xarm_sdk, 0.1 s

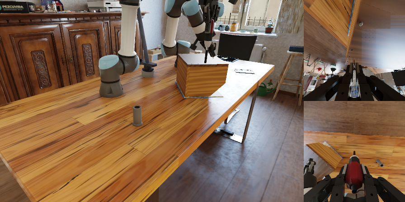R 612 -304 421, 1 0 -100, 6 -100 0, 30. L 537 -70 267, 29 47 -83, -85 52 0, 6. Camera 989 -1130 489, -58 69 -43, 77 64 1
right.set_servo_cartesian([612.1, -304.0, 421.3, -180.0, -0.4, 3.5])
right.set_gripper_position(302)
left.set_servo_cartesian([537.2, -70.3, 266.6, -179.9, 33.6, -121.3])
left.set_gripper_position(60)

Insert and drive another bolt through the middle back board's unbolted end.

right.set_servo_cartesian([612.0, -304.2, 422.1, -179.9, -0.4, 3.5])
right.set_gripper_position(199)
left.set_servo_cartesian([539.4, -80.0, 255.6, -181.0, 34.2, -122.7])
left.set_gripper_position(2)
